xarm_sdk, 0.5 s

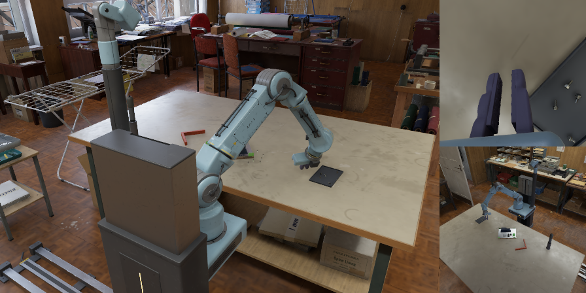R 591 -168 801, 35 36 -87, 73 -69 0, 13. Base. Camera -696 -570 1543, 75 49 -44, 54 -84 -2
arm.set_servo_cartesian([591.0, -168.3, 801.2, 179.7, -30.0, 46.9])
arm.set_gripper_position(149)
base.move(0.0, 0.0, 0.0)

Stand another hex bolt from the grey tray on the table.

arm.set_servo_cartesian([572.6, -241.0, 797.8, 179.8, -46.9, 37.6])
